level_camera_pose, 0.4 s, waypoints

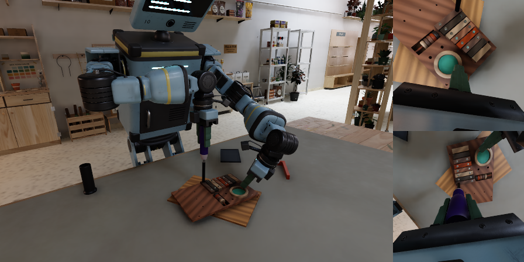R 17 280 726, 0 100 -1, 50 0 -86, 34. L 156 428 681, -47 85 25, 47 -1 88, 0. Base. Camera 472, -1 31 95, 100 3 0
R504570431500600499550500414034 L539607420453585525547499588000 B500500500

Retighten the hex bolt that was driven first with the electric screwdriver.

R504570431500600500550500414020
